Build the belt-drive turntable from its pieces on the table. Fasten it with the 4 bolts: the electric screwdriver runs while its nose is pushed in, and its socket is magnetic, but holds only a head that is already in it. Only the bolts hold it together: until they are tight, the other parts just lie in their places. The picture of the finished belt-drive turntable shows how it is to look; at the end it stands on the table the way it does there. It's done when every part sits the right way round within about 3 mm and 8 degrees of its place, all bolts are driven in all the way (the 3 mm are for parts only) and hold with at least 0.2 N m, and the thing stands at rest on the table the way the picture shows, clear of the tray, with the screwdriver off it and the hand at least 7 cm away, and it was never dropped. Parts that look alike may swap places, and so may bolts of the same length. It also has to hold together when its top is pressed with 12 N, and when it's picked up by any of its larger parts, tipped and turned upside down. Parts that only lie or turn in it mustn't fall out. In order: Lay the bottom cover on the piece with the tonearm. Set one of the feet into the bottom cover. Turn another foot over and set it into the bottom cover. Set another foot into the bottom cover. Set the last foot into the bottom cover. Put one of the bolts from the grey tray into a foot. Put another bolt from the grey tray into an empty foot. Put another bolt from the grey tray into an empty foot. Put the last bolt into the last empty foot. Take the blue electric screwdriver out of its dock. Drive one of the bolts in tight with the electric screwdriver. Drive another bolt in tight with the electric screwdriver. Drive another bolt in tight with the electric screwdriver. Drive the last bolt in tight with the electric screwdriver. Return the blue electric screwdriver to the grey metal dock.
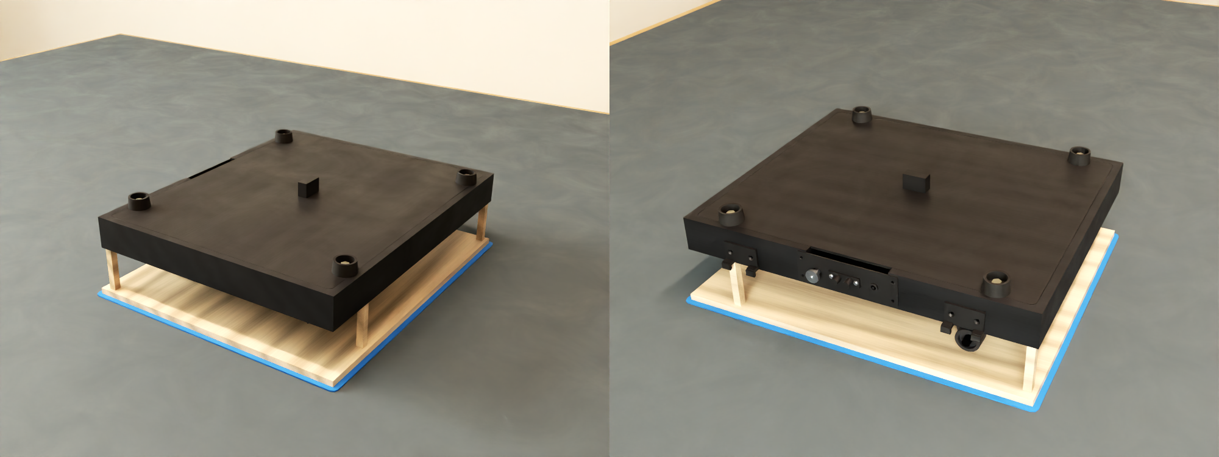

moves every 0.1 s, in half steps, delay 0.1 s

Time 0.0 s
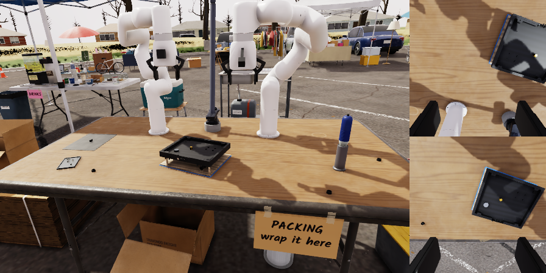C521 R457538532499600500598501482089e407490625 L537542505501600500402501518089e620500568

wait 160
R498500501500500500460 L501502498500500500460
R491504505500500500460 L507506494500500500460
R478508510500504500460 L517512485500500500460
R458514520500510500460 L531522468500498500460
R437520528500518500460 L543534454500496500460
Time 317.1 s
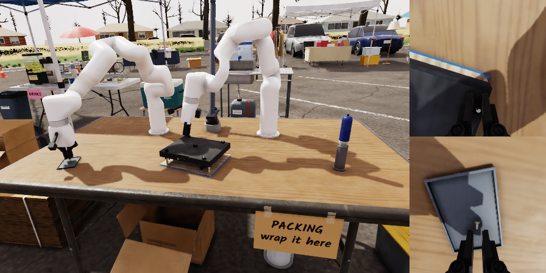C521 R330622523500600504400500498011e408508568 L473606546479598505518499598011e562492587

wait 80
R501502502499500498500
R501506502499500496500
R501508502
R502508499
R500508500
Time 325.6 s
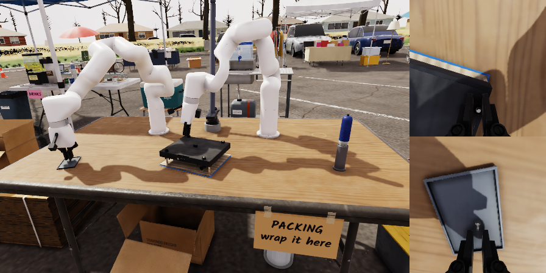C521 R330624524502600503400502498011e407508568 L473606546479598505518499598011e562492587

R501510502
R502508499
R500506500
hold
R500502500
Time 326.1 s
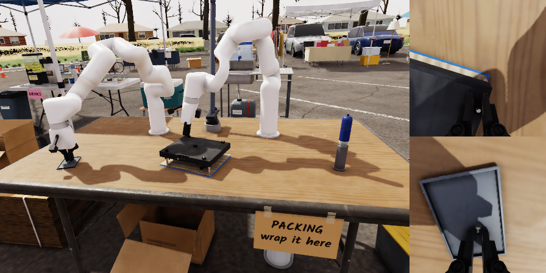C521 R330625524502600503400502498011e407509567 L473606546479598505518499598011e562492587

R500504500
R500506500
R500500500
hold
hold
hold
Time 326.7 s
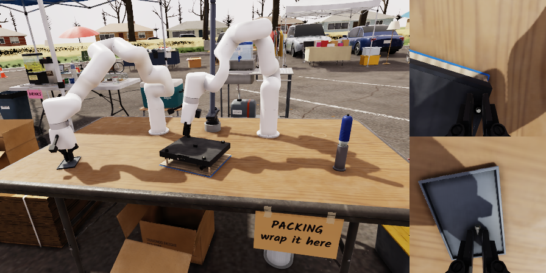C521 R330625524502600503400502498011e407509567 L473606546479598505518499598011e562492587

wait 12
R500502500500500500489
hold
hold
hold
hold
hold
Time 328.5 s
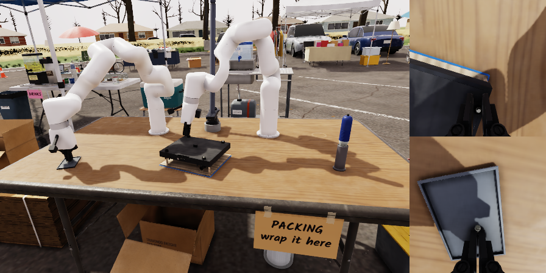C521 R330626524502600503400502498002e407509567 L473606546479598505518499598011e562492587

hold
hold
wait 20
R500492500 L500492500
R502482499 L500482500500500500503
R510464497499498498500 L497468490
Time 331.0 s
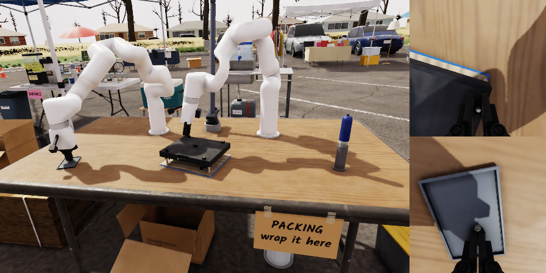C521 R330625524502600503400502498002e407508568 L473605546479598505517499598011e563491586

R523450500501496496500 L496458478
R548444499499488488500 L488448458
R574450498494478479500 L481442441
R595460498492470471500 L478440429
R605464497488466466500 L478442421499500498500
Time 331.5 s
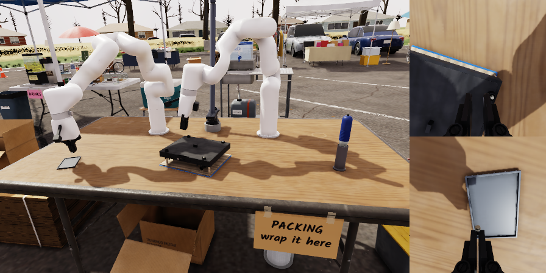C521 R343612523512599501402512486002e410499579 L469593536479598505518499598014e564491584

R610466498485464461500 L474446422
R610470498482464459500 L470454432
R607472497479464462500 L472472452
R608476499475464463500 L471486471498500501500
R608478501473466462500 L474500489
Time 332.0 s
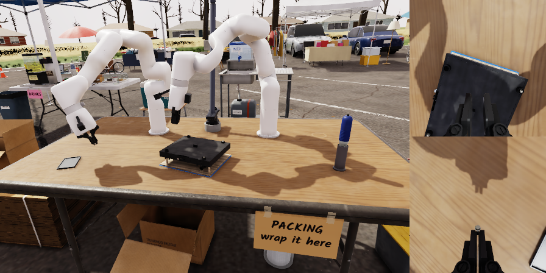C521 R372604523545589495421537451002e411494590 L462581519480598504517499598014e553496583

R608480499473470464500 L477506500
R612482498469470463500 L486506502
R612484498465472464500
R608486501465474464500
R610486498461476465500 L500500500
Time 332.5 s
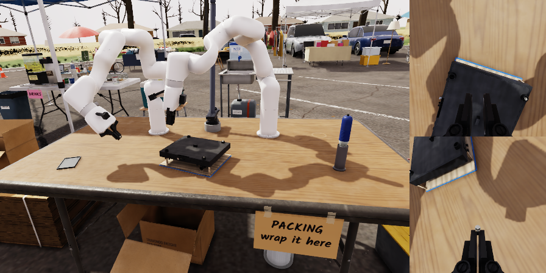C521 R401599523573568489452540422002e412493594 L458582518480598504518500598014e550497583

R605486497462480467500
R607484495459482466500
R604484493458484468500
R609488496458486468500e511508474
R610488494461490472500
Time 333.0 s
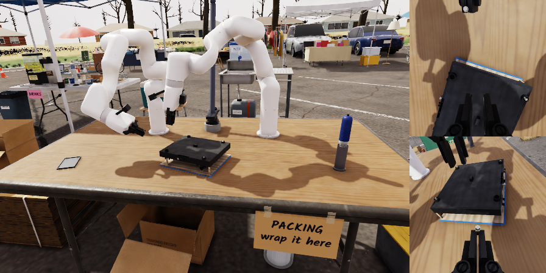C521 R430595522591538485477517404002e414493591 L458582519480598504518500598014e550497583

R604490493468494476500
R595492492479496485500
R580496490490500493500
R556498491
R536500496
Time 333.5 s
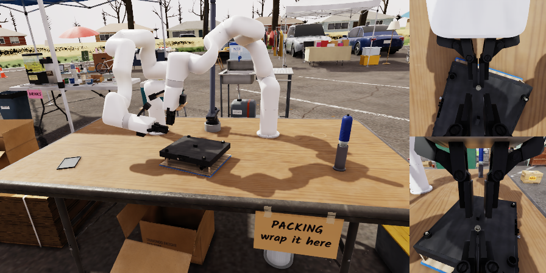C521 R455593520597521484484500401002e418494589 L458582519480598504518500598014e550497583

R515500496
R508500500
hold
hold
hold
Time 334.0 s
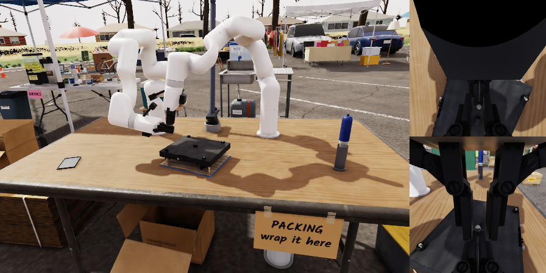C521 R458592519596521483483500401002e418494589 L458582519480598504517500598014e550497583

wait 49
L501502502
L501504504
L501508504
L499510502
L498510501
L500508500
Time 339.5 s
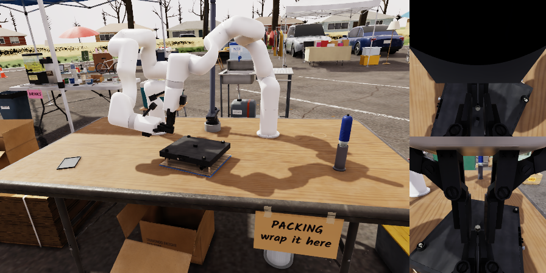C521 R458592519596521483483500401002e418494589 L458584519480598504518500598014e550497583

hold
hold
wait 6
L500500500500500500486
hold
hold
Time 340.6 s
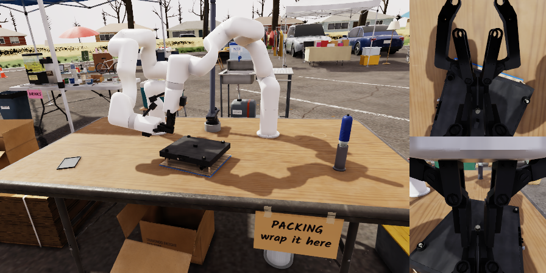C521 R458592519596521483483500401002e418494589 L458585519480598504517500598013e550497583

hold
hold
hold
hold
hold
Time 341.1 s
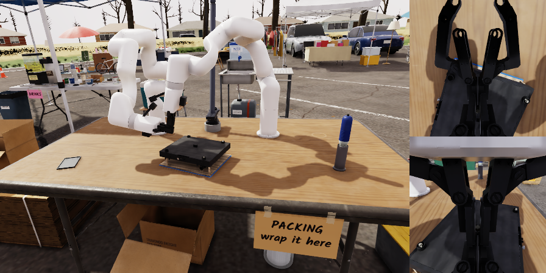C521 R458593519596521483483500401002e418494589 L458584519480598504517500598005e550497583

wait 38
R500500500500500500514
R500500500500500500506
hold
hold
R498500501
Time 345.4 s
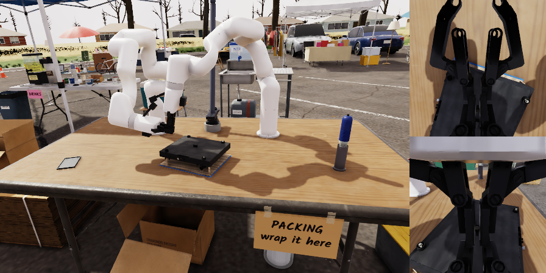C521 R458592519596521483483500401012e418494589 L458585519480598504518500598004e550497583

R488502503
R476504505
R459506508
R446506509
R444504508
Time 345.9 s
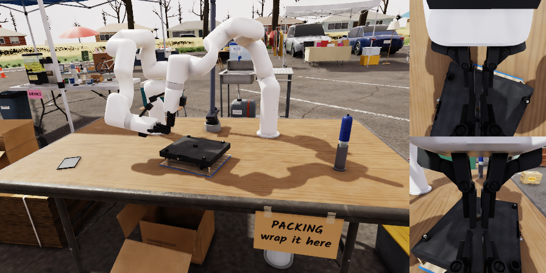C521 R450594521596521483482500402012e416494588 L458585519480598504517500598004e550497583

R460502507
R478502504
hold
hold
hold
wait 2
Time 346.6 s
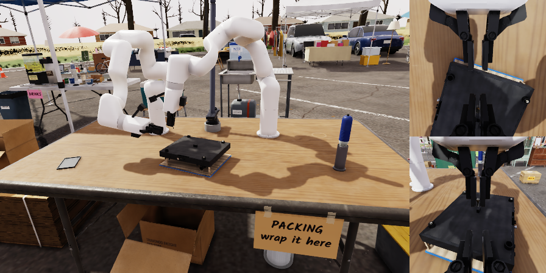C521 R444594522596521483483500401012e414495587 L458585519480598504518500598004e550497583

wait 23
R494500500 L497502497e491504505
R484500502 L495506489
R464496506501500504500 L490514478501500502500
R447492511503500510500 L483524463503500503500
R425488513504500520500 L476536453504500505500
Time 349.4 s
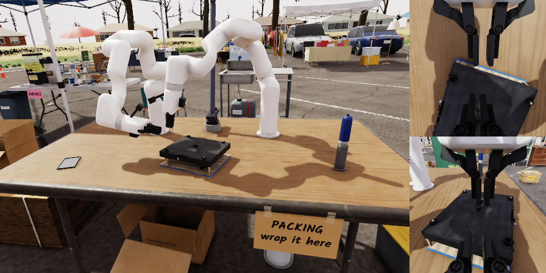C521 R439593523596523483483500401012e413494589 L456587516479598504517500598004e544500582

R416486518506498529500 L475548447502500508500
R403482517507500538500 L477554455
R401484516507498540500 L484556471502500506500
R402484515507498540500 L490544486
R401480518508500542500 L498534492
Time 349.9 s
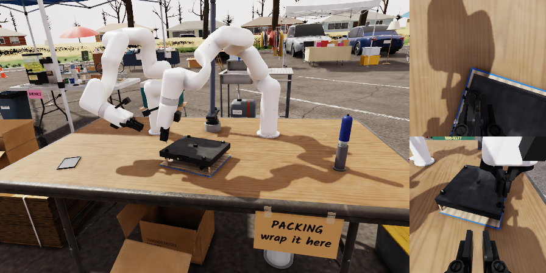C521 R415590527585551486483500401012e413490602 L451599505475597506518498598004e535509575

R411480517508500535500 L498516499
R423482514506498527500
R444488509505498517500
R461490503
R482496501
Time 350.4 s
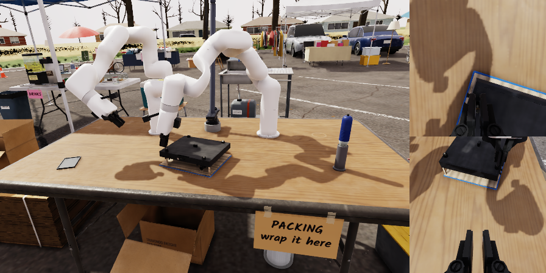C521 R395585530570570488483501402012e414489607 L451603505474596506518498598004e534509575

hold
hold
L500500500
hold
R500500500
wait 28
L500502500
L499506498
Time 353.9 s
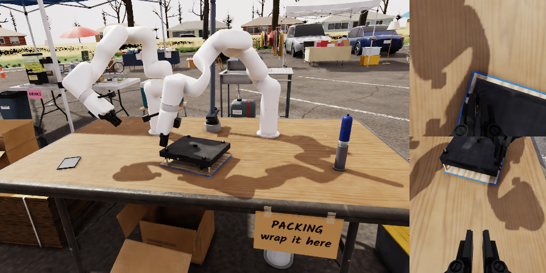C521 R394585530570571489483501401012e413490606 L451603505474596506518498598004e534509575

L501510498
L501508498
L500506500
hold
L501504502
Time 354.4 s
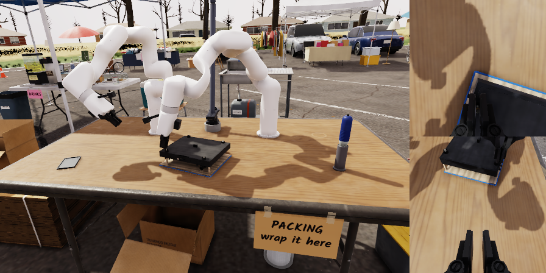C521 R394585530570571489483501401012e413490606 L451605504474596506518498598004e534510574

L500504500
L500504500
L500504500
hold
hold
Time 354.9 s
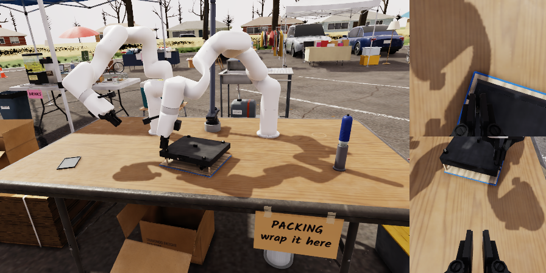C521 R394585530570571489483501401012e413490606 L451606504474596506518498598004e534510574

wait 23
L498500501
L497500503
L499502502
hold
hold
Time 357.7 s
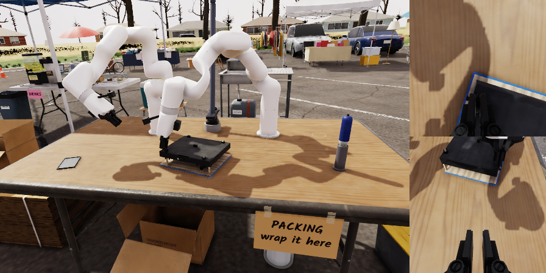C521 R394585530570571489483501401012e413490606 L451606505474596506518498598004e533510574

L500502500
hold
L500502500
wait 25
L500500500500500500514
L500500500500500500505
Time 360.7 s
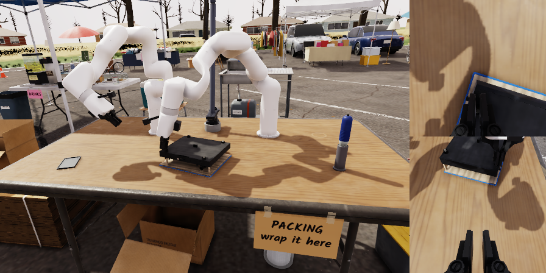C521 R394585530570571489483501401012e413490606 L451606505474596506518498598004e533511574

hold
hold
hold
hold
hold
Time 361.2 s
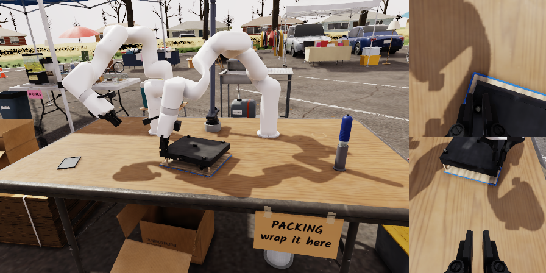C521 R394585530570571489483501401012e413490606 L451606505474596506518498598011e533511574

hold
hold
hold
hold
hold
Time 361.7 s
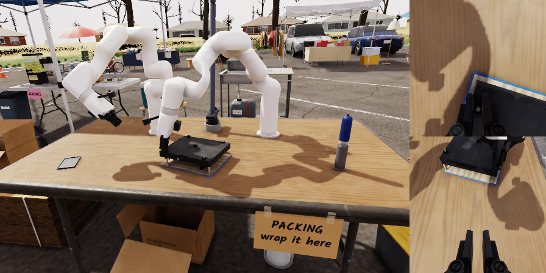C521 R394585530570571489483501401012e413490606 L451606505474596506518498598011e533511574

hold
hold
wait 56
L500494500
L500482500500500500540
L512470497500500500540
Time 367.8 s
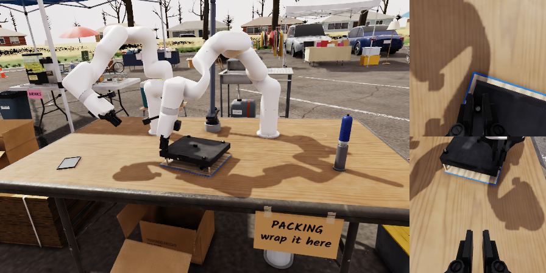C521 R394585530570571489483501401012e413490606 L451605505474596506518498598011e534510574

L530466496500500500540
L556466491500498500540
L576464491500498500539e547460514
L590466487499498498500
L599470489501496498500
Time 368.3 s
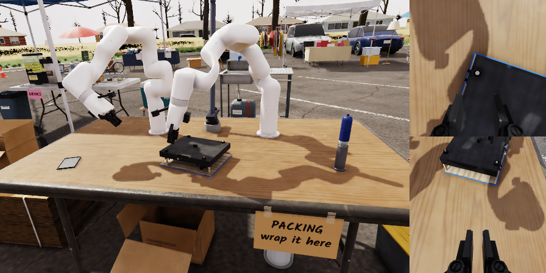C521 R394585530570570489483501401012e413490606 L467595503474597505516499599046e545501577

L600470486501496498500
L602468488499494498500
L599468489499494498500
L598468487501494498500
L600470486501494498500
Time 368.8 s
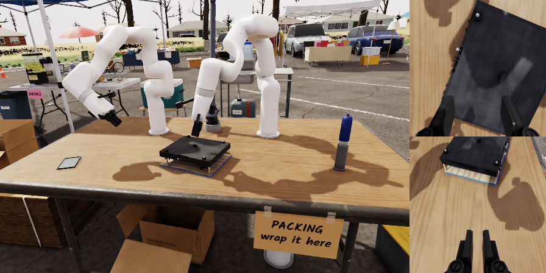C521 R394585530570570489483501401012e413490606 L494587499475597504511499599058e567491577

L600472486499496498500
L604474487499494498500
L605474489501494498500
L607474488501494496500e597506506
L602472488501494496500
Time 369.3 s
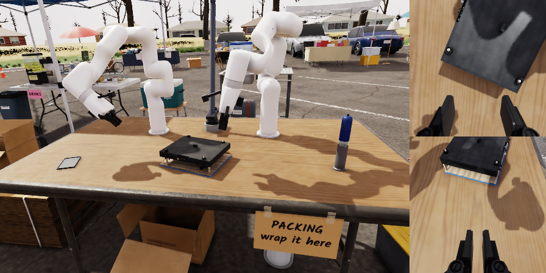C521 R394585530570570489483501401012e413490606 L521580496476597503506499600058e595490578

L602472486499494498500
L601470484499494498500
L606470485501494498500e558516527
L602470488501496498500
L610470483499494498500
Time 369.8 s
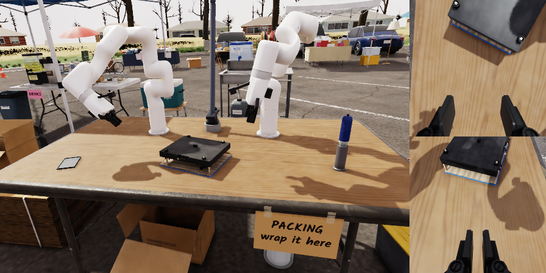C521 R394585530570570489483501401012e413490606 L549573493477597501501499600058e612494585

L602472486499494498500e533514528
L606474485501494498500
L606474485501494498500e521512521
L606474485499494498500
L605476481499494498500e512506511
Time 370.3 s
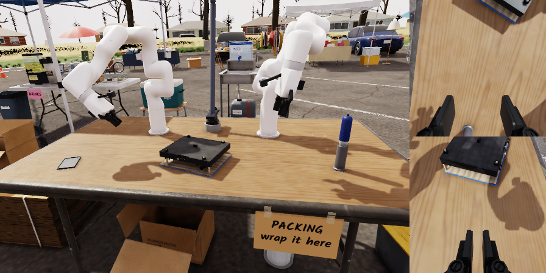C521 R394585530570570489483501401012e413490606 L577566489477597499495500600058e620497592

L603480483501494498500
L602480486501494498500e505502503
L602480486499494498500
L604480487499494498500e505502496
L604480487
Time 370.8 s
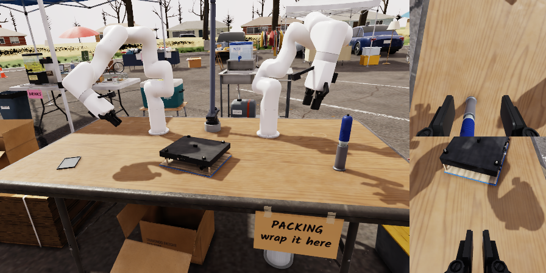C521 R394585530570571489483501401012e413490606 L605560485479598498490500599058e622498593

L604482487499496498500e506502484
L599484489
L593492490500498500500e512506478
L572504490
L548522493
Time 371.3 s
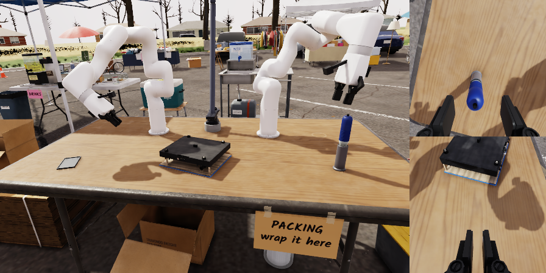C521 R394585530570571489483501401012e413490606 L630558482478598498488500599058e624499588

L519528495
L506528498
L500518500
hold
hold
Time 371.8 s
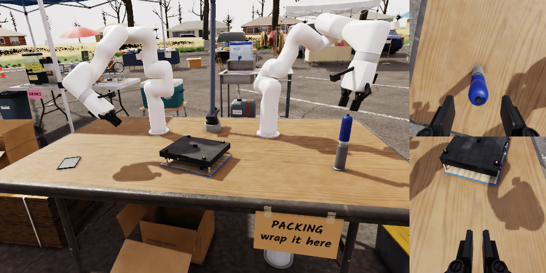C521 R394585530570571489483501401012e413490606 L633563482479598497488500599058e625500588

hold
L498500501
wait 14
L500504500
L502514499
L502528501
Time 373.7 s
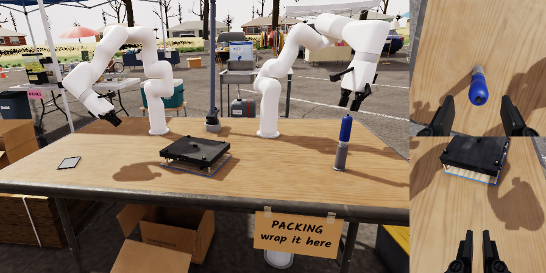C521 R394585530570571489483501401012e413490606 L633564482479598497488500599058e625500588

L503550503e513508503
L501566504
L501566502
L499552498
L502540499
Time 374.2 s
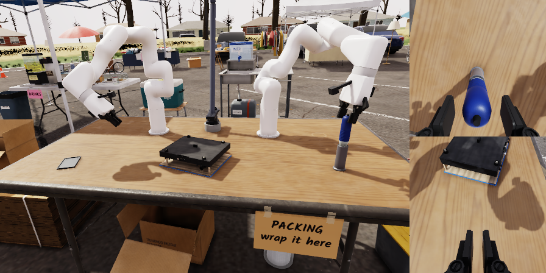C521 R394585530570571489483501401012e413490606 L633578482479598498488500599058e628502587

L502524499e508506500
L500510500
hold
hold
L498500501500500500460
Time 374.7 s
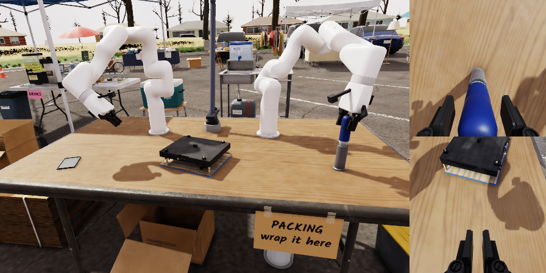C521 R394585530570571489483501401012e413490606 L634582482479598497488500599058e629503587

L498500501500500500460
L500500500500500500460
L502500499500500500460
L500500500500500500460
L500500500502500499464
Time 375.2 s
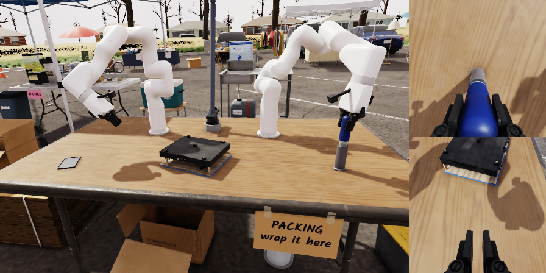C521 R394585530570571489483501401012e413490606 L633583482479598497488500599036e629503587

hold
hold
L500500500
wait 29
L500494500
L500482500
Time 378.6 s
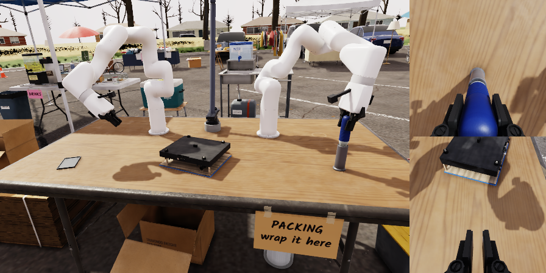C521 R394585530570571489483501401012e413490606 L633583482479598498488499599036e629503587

L500464500
L499444498
L500432500e489494505
L499418498
L500416500
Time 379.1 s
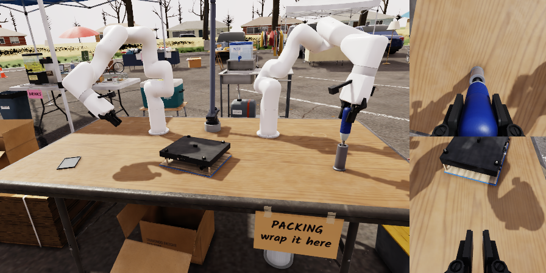C521 R394585530570571489483501401012e413490606 L633570482479598498488499599036e626501588

L496422499500500500500
L483438505e489492505
L462456513
L441472521
L424486524e486494533
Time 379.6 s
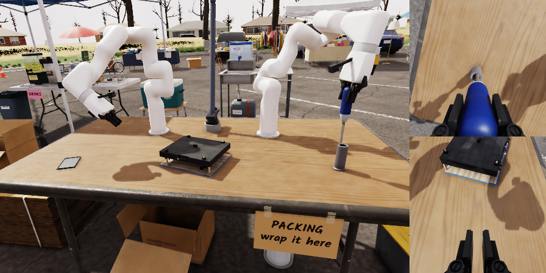C521 R394585530570570489483501401012e413490606 L628554484479598498487500599036e622498591

L416490526
L413494529e497502534
L415494530
L419496531e504508530
L417494530
